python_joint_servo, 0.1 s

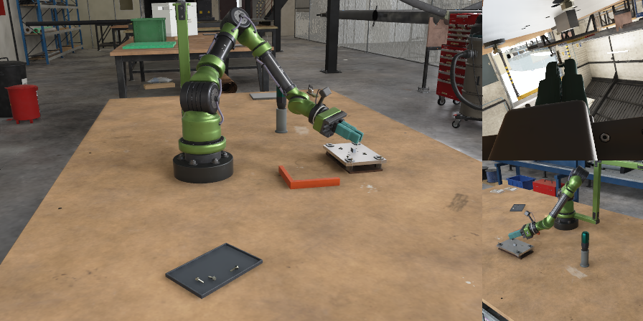R joints -63 50 -46 123 -92 42 -25, 441 -24 845, 59 -73 -34, 80 59 11, 6. Camera -70 -1216 1199, 14 94 -32, 99 -15 -2
arm.servo_j([-1.108, 0.878, -0.808, 2.146, -1.599, 0.728, -0.435])
arm.gripper.move(0.006)

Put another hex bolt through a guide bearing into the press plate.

arm.servo_j([-1.110, 0.859, -0.637, 2.149, -1.690, 0.980, -0.476])
arm.gripper.move(0.005)
